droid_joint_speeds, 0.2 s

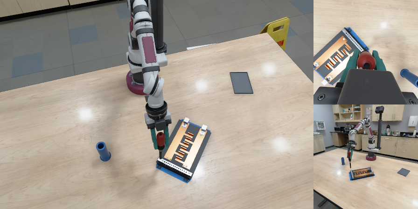R joints 6 22 101 -9 43 -17, 471 -43 198, 34 -1 -94, -2 -100 1, 30. Camera 839 -153 972, -57 15 -81, 29 96 -2

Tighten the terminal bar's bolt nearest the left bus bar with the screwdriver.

[-0.07, 0.02, 0.04, 0.04, -0.12, -0.04, 1.00]
